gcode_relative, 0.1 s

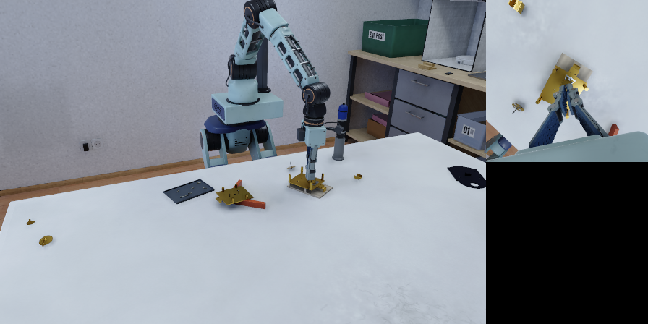R 560 50 57, 0 0 -100, 97 -25 0, 3. Base. Camera 1587 -565 663, -85 31 -43, 34 94 -1

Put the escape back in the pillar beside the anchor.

G91 G1 X-0.5 Y0.2 Z0.0 A0.0 B0.0 C-2.3 S0.0
